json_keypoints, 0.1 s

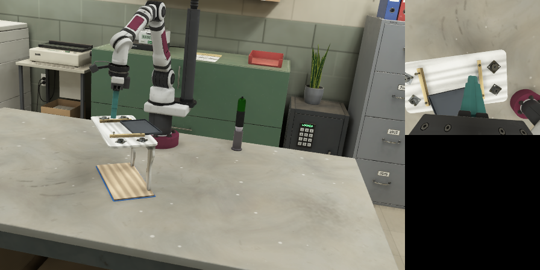R 396 -60 225, 2 -8 -100, -93 -37 1, 0. Camera 1778 473 669, -94 -15 -32, -19 98 9
{"arm": {"points": [393.7, -51.1, 344.5, 405.1, -56.6, 224.7, 386.5, -64.0, 225.0]}}

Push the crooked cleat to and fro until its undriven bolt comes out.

{"arm": {"points": [434.7, -34.2, 343.7, 445.5, -35.7, 223.8, 427.9, -45.2, 223.9]}}
